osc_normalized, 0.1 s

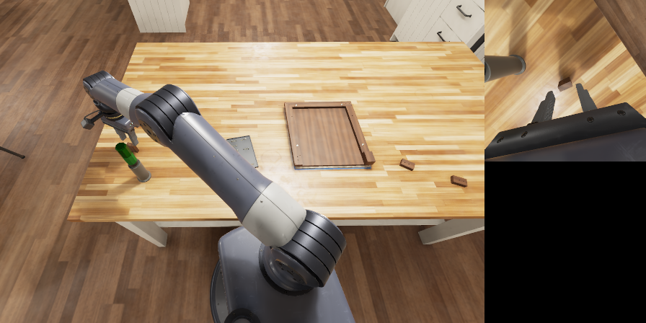R 569 432 828, -6 8 -100, 61 79 3, 44. Base. Camera 8 140 1480, 50 -11 -86, -22 -98 0

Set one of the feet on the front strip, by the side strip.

[-0.011, 0.011, -0.027, -0.032, -0.038, 0.065, 0.21, 0.000, 0.000, 0.000]
